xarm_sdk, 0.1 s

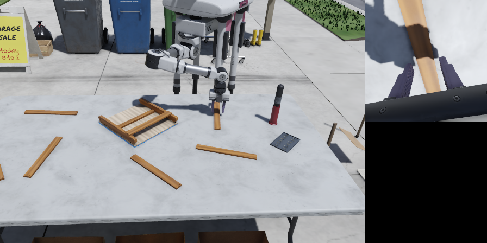R 422 310 796, 0 0 -100, -45 89 0, 46. Base. Camera 1873 933 1727, -72 -43 -54, -52 85 2
arm.set_servo_cartesian([421.8, 310.0, 795.6, 180.0, -0.3, -153.1])
arm.set_gripper_position(358)
base.move(0.0, 0.0, 0.0)

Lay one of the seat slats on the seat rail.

arm.set_servo_cartesian([422.4, 310.8, 790.6, 179.9, -0.1, -153.1])
